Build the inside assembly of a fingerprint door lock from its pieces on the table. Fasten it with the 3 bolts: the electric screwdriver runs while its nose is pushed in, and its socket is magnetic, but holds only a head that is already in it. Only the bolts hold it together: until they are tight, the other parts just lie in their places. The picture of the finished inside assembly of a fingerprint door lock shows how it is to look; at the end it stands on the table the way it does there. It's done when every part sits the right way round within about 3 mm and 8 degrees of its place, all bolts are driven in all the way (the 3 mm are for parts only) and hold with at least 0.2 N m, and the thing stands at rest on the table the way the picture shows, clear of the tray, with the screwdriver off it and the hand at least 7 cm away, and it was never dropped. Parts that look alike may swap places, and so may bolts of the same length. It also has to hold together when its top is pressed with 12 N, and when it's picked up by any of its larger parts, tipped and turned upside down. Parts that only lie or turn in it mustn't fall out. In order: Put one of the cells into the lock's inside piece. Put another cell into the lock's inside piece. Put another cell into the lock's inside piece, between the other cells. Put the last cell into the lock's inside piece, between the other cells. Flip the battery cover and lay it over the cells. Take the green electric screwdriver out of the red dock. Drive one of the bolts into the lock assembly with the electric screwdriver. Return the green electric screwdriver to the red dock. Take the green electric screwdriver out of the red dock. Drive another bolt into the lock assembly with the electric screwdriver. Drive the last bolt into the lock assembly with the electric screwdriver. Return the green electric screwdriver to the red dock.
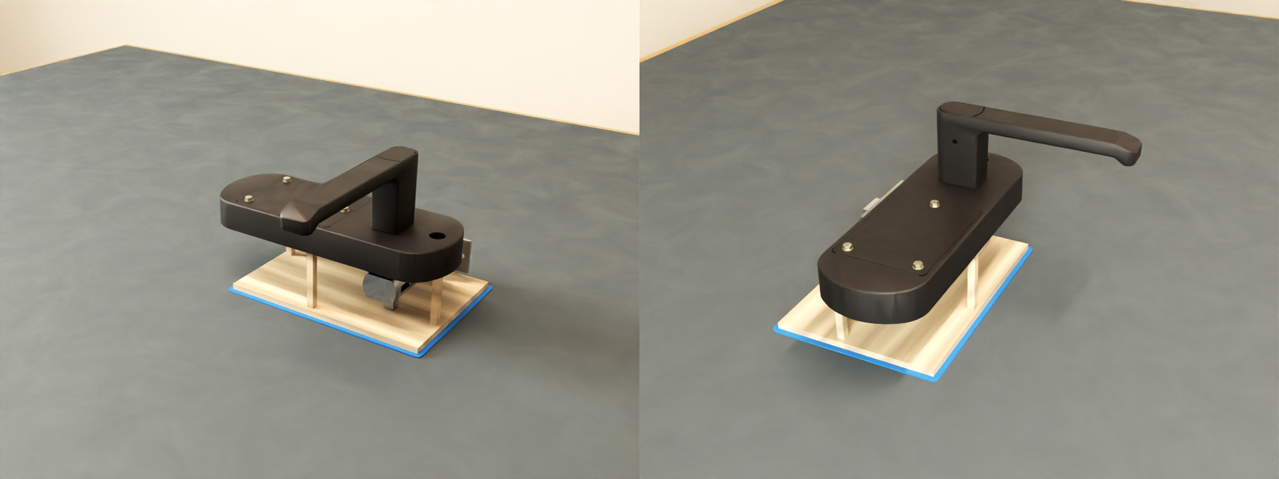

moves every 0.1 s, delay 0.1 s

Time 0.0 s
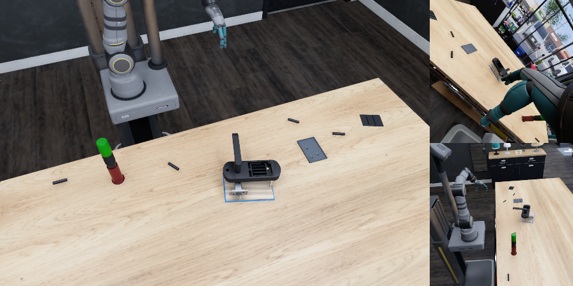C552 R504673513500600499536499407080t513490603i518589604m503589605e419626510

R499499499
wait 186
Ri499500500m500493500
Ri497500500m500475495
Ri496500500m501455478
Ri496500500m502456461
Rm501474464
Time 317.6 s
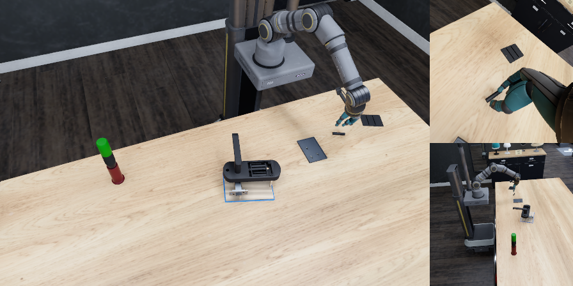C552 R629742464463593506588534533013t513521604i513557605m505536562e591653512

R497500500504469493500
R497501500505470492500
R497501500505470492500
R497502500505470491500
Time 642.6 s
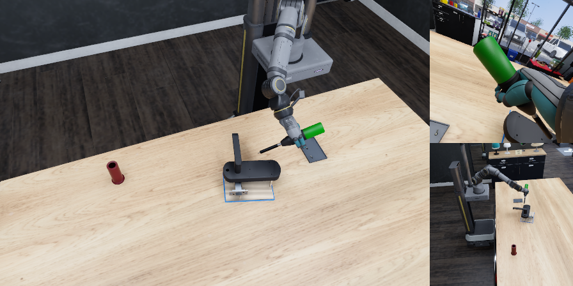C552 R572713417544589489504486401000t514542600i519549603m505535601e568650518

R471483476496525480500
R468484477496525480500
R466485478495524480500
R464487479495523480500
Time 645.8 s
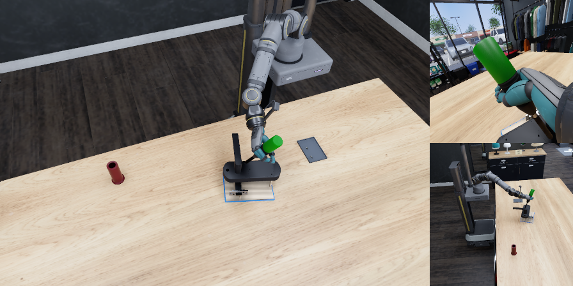C552 R547708398565553445438494422000t514542600i519549603m505534601e558662515

hold
hold
hold
hold
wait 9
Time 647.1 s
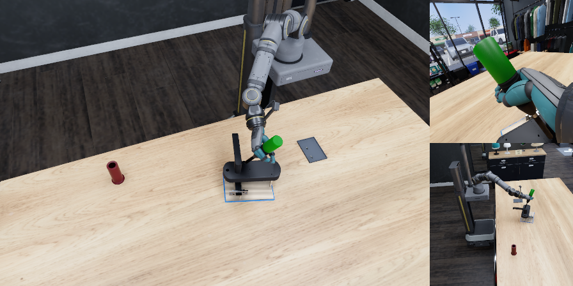C552 R547708398565553445438494422000t514542600i519549603m505534601e558662515

hold
hold
hold
hold
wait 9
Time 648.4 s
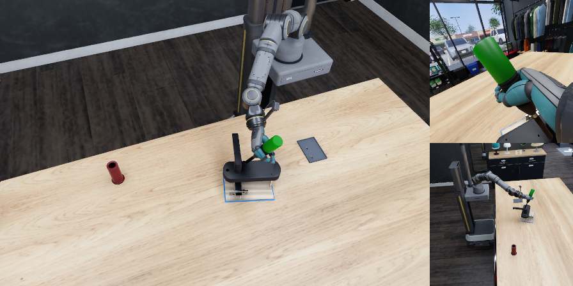C552 R547708398565553445438494422000t514542600i519549603m505534601e558662515

hold
hold
hold
hold
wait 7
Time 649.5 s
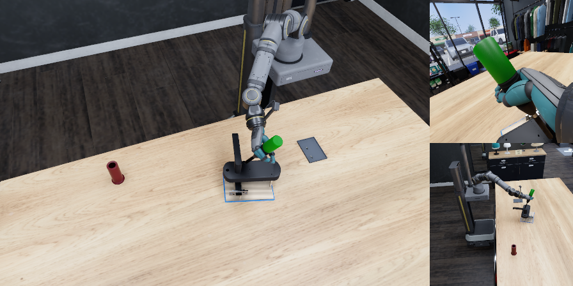C552 R547708398565553445438494422000t514542600i519549603m505534601e558662515

hold
hold
hold
hold
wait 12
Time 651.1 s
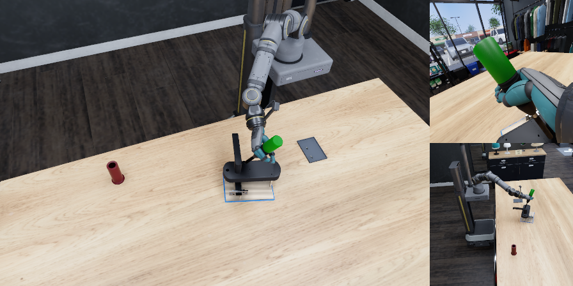C552 R547708398565553445438494422000t514542600i519549603m505534601e558662515

hold
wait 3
R502499500
R503499499
R504500497
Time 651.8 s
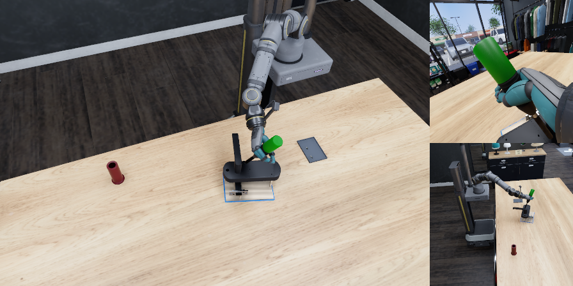C552 R547708398565553445438494422000t514542600i519549603m505534601e558662515

R505500495
R505500494
R506500494
R506501495
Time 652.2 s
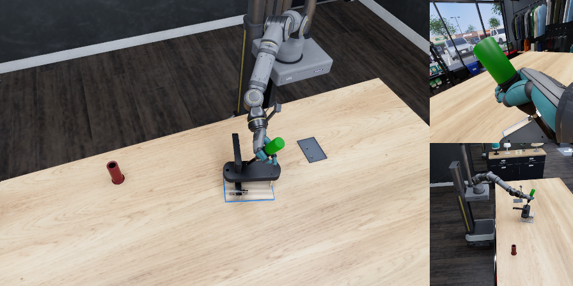C552 R549709397565553445438494422000t514542600i519549603m505534601e559664513

R506501495
R506501495500500501500
R506500495
R505501496
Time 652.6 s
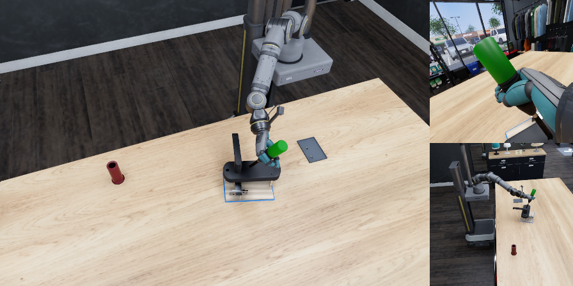C552 R551709395565553445438494422000t514542600i519549603m505534601e560665512

R503501497
R502502499
R500501500
hold
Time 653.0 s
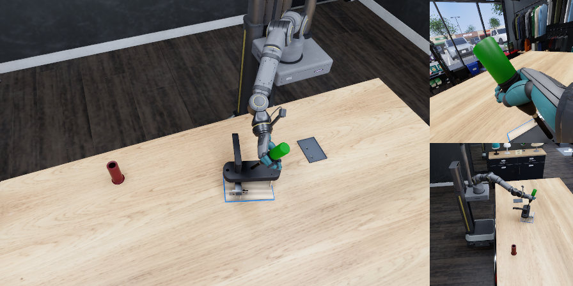C552 R552710393564553445438494422000t514542600i519549603m505534601e561667511

hold
hold
hold
hold
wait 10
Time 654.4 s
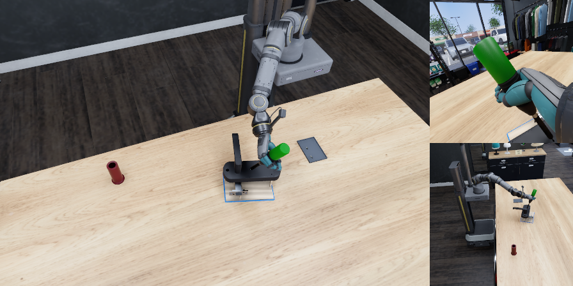C552 R552711393564553445438494422000t514542600i519549603m505534601e561667511

hold
hold
hold
hold
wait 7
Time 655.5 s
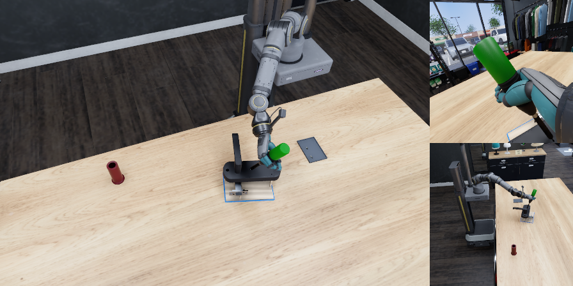C552 R552711393564553445438494422000t514542600i519549603m505534601e561667511

hold
hold
hold
hold
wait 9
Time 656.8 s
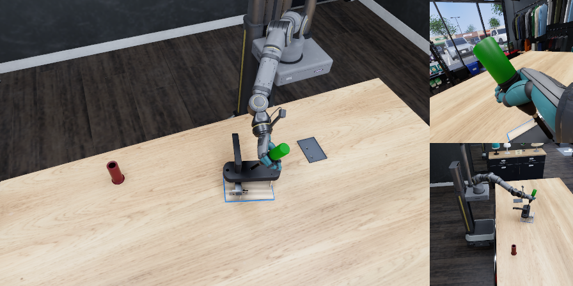C552 R552711393564553445438494422000t514542600i519549603m505534601e561667511

hold
hold
hold
hold
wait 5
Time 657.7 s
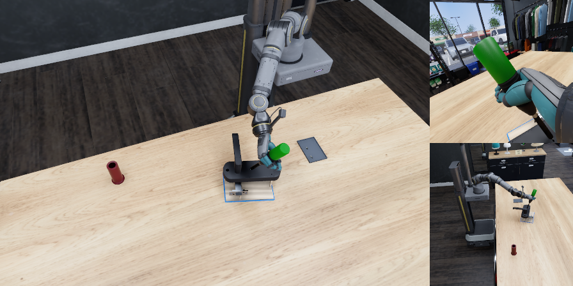C552 R552711393564553445438494422000t514542600i519549603m505534601e561667511

hold
hold
hold
hold
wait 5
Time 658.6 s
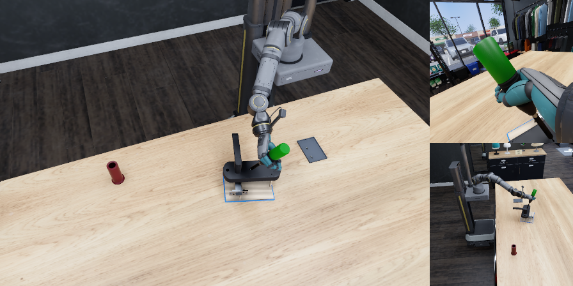C552 R552711393564553445438494422000t514542600i519549603m505534601e561667511

hold
hold
hold
hold
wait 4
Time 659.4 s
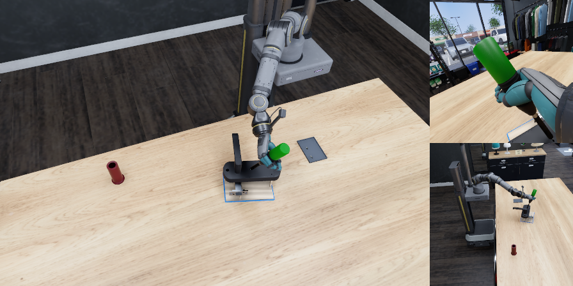C552 R552711393564553445438494422000t514542600i519549603m505534601e561667511

hold
hold
hold
hold
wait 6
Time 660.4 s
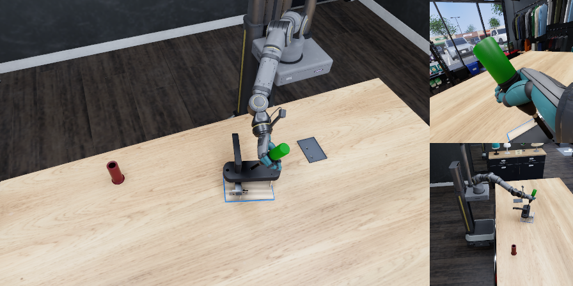C552 R552711393564553445438494422000t514542600i519549603m505534601e561667511

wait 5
R500499501
hold
R499500502
hold
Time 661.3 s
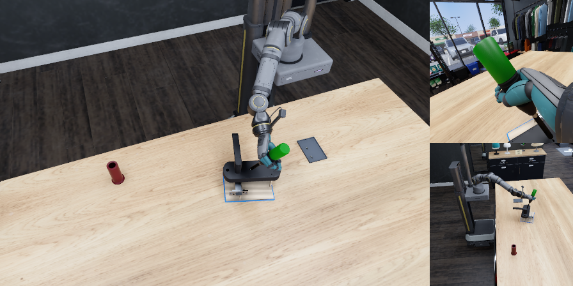C552 R552711393564553445438494422000t514542600i519549603m505534601e561667511

R499500501
R500500501
R500501501
hold
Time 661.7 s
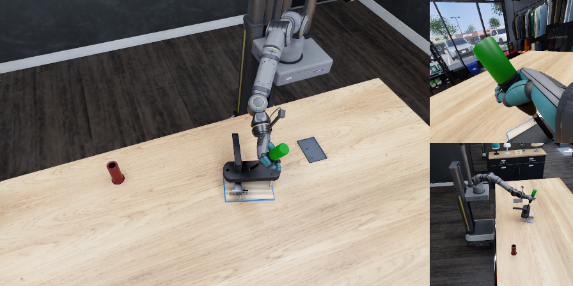C552 R552711393564553445438494422000t514542600i519549603m505534601e560667511

R499500501
R499500501
R499500501
R499500502
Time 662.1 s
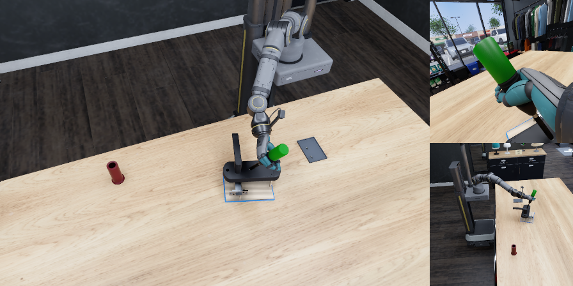C552 R551712394564553445438494422000t514542600i519549603m505534601e560667511

R499501502
hold
R500499500
hold
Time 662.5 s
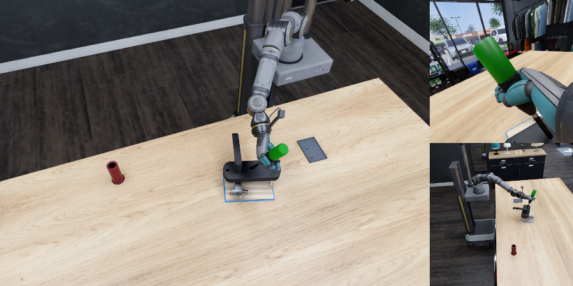C552 R551712394564553445438494422000t514542600i519549603m505534601e560667511

hold
hold
hold
hold
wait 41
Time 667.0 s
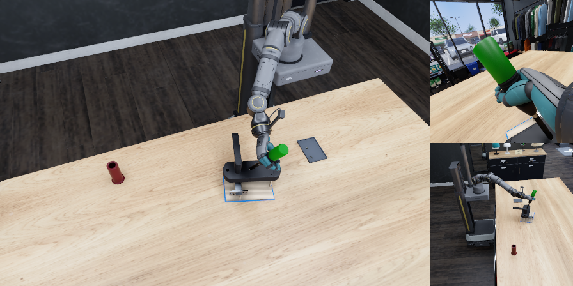C552 R551712394564553445438494422000t514542600i519549603m505534601e560667511

R499498502499500499500
R497496503498500498500
R496495504497500496500
R495495504497500496500
R495495504497500496500
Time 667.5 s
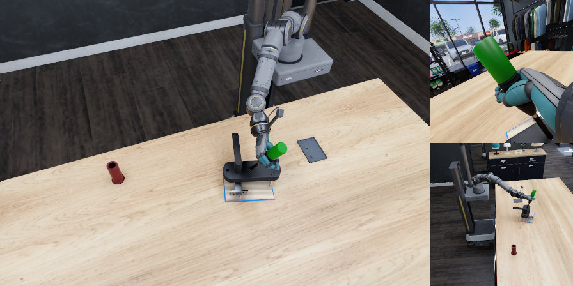C552 R551711394565551444438494422000t514542600i519549603m505534601e559667512

R495495505497500496500
R496495505496500496500
R496495505496500496500
R495495504496500496500
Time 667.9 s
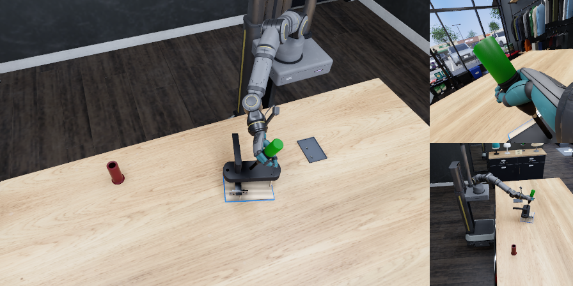C552 R549710396568545442437494422000t514542600i519549603m505534601e556667514

R495495504497500496500
R495496504497500496500
R495496504497500496500
R496496504496500496500
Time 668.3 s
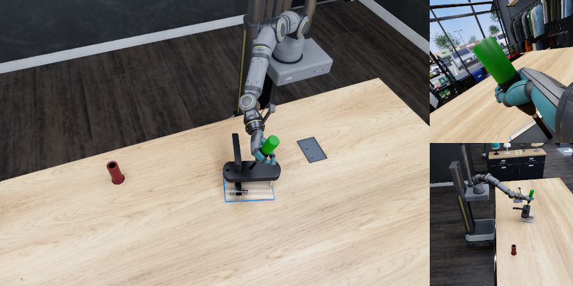C552 R548708397570539440437494423000t514542600i519549603m505534601e553667515

R495496504496500496500
R496497505496500496500
R495497505497499496500
R495496505497499496500
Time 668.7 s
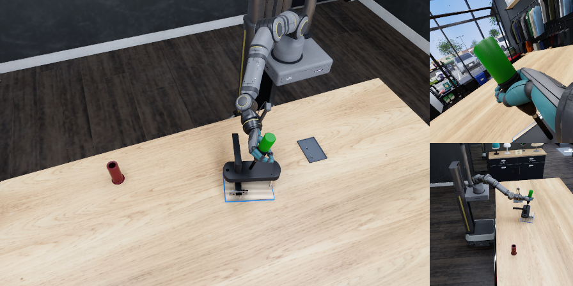C552 R546707398572532438436493423000t514542600i519549603m505534601e551668517

R495495504497500496500
R495496505496500496500
R496496505496500496500
R495497505496500496500
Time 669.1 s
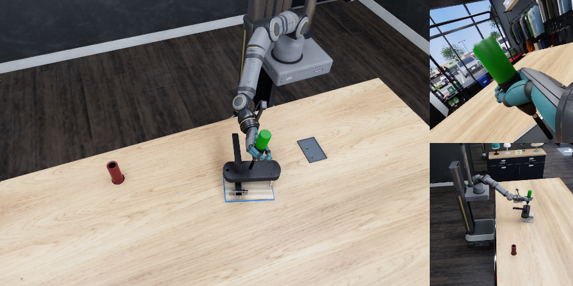C552 R544706399573525437436494423000t514542600i519549603m505534601e549669518

R495497505497500496500
R495498505497500496500
R495497505497500496500
R495497505496500496500
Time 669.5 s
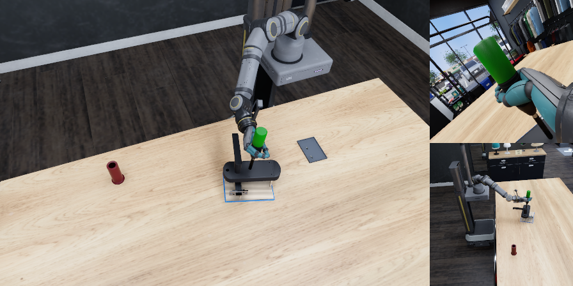C552 R543706401575519436436494423000t514542600i519549603m505534601e547670519

R496497505496500497500
R496498505497500497500
R497499503
R499500501
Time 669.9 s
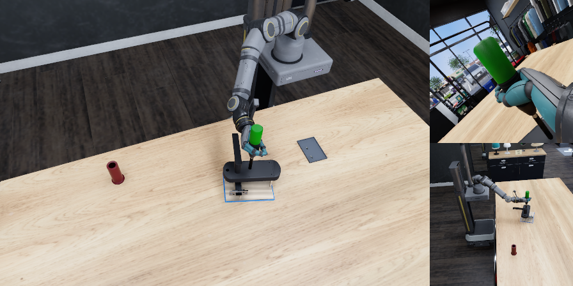C552 R541705402575512435436493424000t514542600i519549603m505534601e545671520

R501500500
R501501500
hold
hold
R501502500
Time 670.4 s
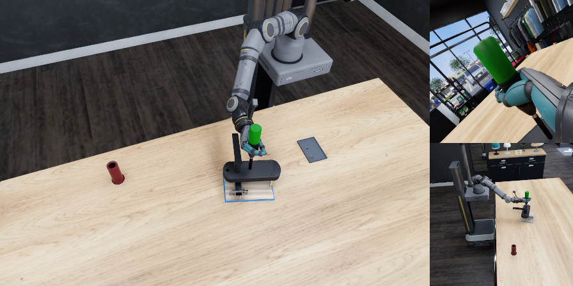C552 R541705403575511435436494424000t514542600i519549603m505534601e545671520

hold
R500499500
hold
hold
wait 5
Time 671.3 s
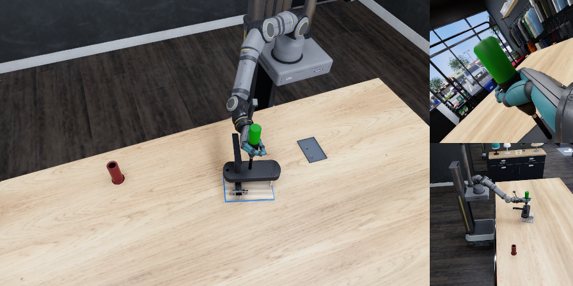C552 R541705403575511435436494424000t514542600i519549602m504534601e545671520

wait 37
Rt491511494i499494498
R501500500t491512493i499493497m500503502
R501501500
R501502500m500502502
hold
R500503500m500501502
hold
hold
R500502500
hold
hold
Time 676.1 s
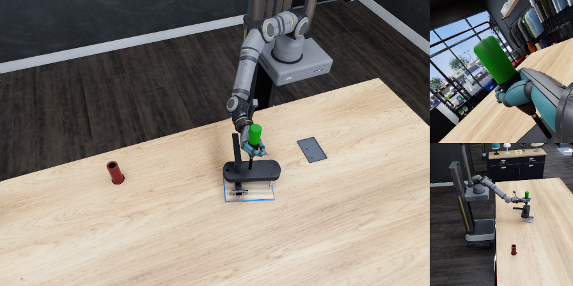C552 R541706403575512435436493424000t514542600i519549602m504534601e545671520

R500503500
hold
R500503500500500499500
Rm500502502
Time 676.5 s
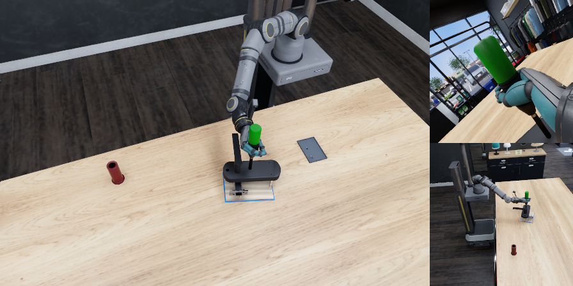C552 R541706403575512435436493424000t514542600i519549602m504534601e545671520

hold
hold
hold
hold
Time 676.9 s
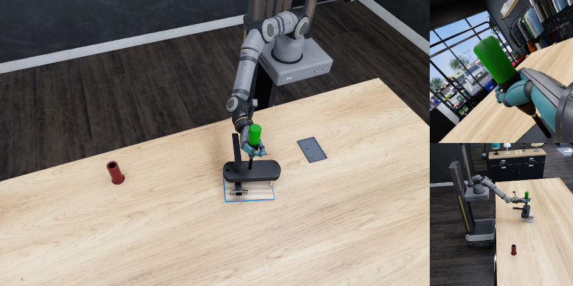C552 R541706403575511435436493424000t513542600i519549602m504534601e544672520

hold
R500503499t492512493
hold
hold
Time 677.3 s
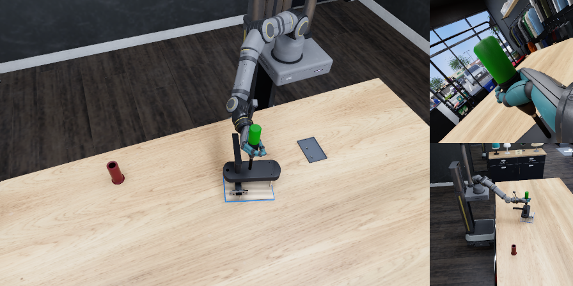C552 R541706403576511435436493424000t513542600i519549602m504534601e544672520

hold
hold
hold
hold
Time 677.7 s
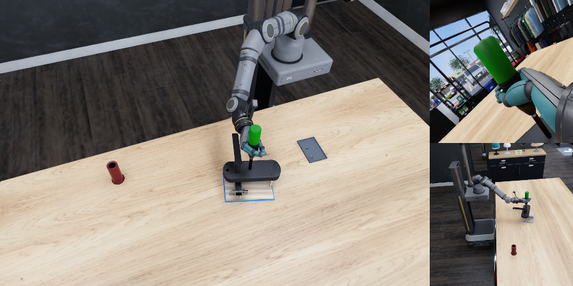C552 R541706403576511435436494424000t513542600i519549602m504534601e545672520

R500503500
hold
hold
hold
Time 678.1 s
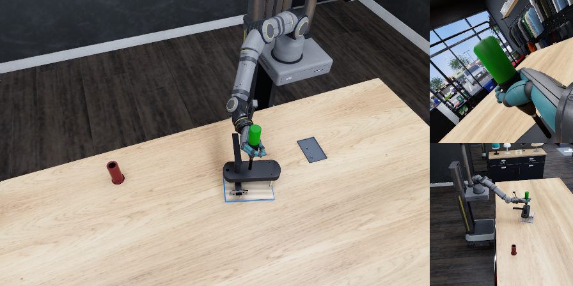C552 R541706403576511435436493424000t513542600i519549602m504534601e544672520

hold
hold
hold
hold
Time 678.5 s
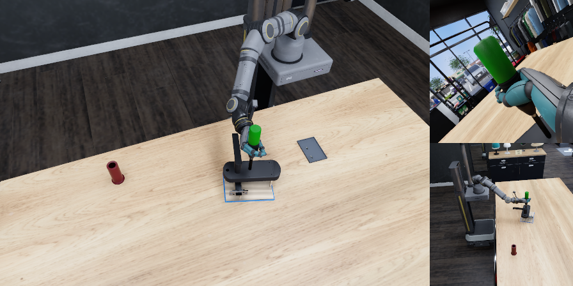C552 R541706403576511435436493424000t513542600i519549602m504534601e544672520

R501503499
hold
hold
R500503500
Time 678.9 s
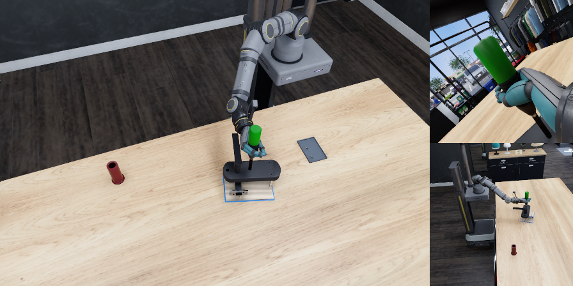C552 R541707403576511435436493424000t513542600i519549602m504534601e545672520

hold
Rt492512493i499493497
hold
R499502500
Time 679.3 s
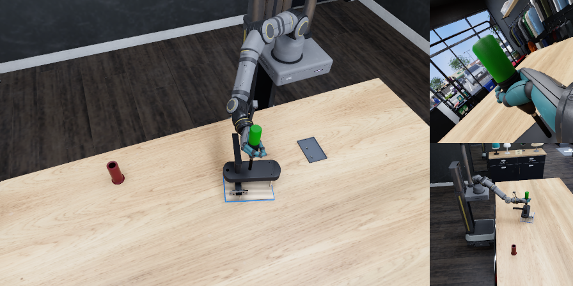C552 R541707403576511436436494423000t513542600i519548602m504534601e544672520

hold
hold
hold
hold
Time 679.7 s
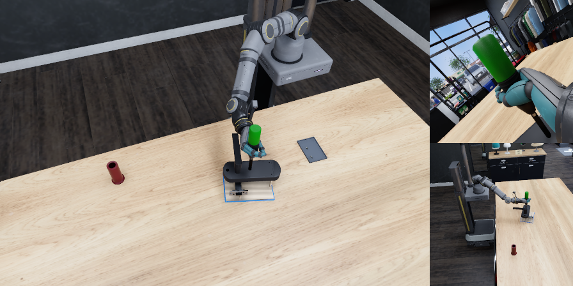C552 R541707403576511436436493424000t513542600i519548602m504534601e544672520

hold
R500502500
hold
hold
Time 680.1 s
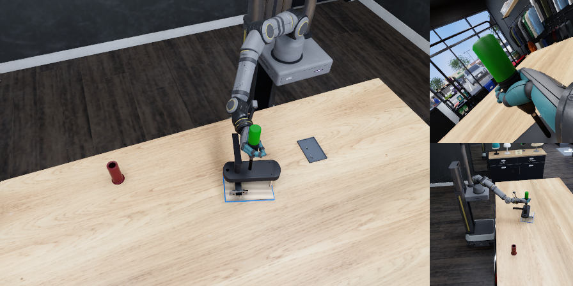C552 R541707403576511436436493424000t513542600i519548602m504534601e544672520

hold
hold
R500502499
hold
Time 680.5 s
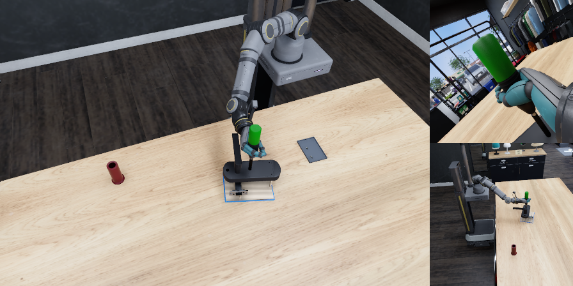C552 R541707403576511436436494423000t513542600i519548602m504534601e544672520

hold
hold
hold
hold
